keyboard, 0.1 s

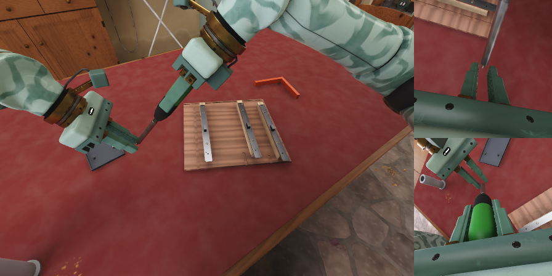R -65 210 266, -65 76 -8, 25 31 92, 30. L -171 320 251, 56 83 7, 14 0 -99, 16. Base. Head -8 50. Camera 1205, 0 77 64, 100 0 0

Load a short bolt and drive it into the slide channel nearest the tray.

R> x10 L> r1 w1
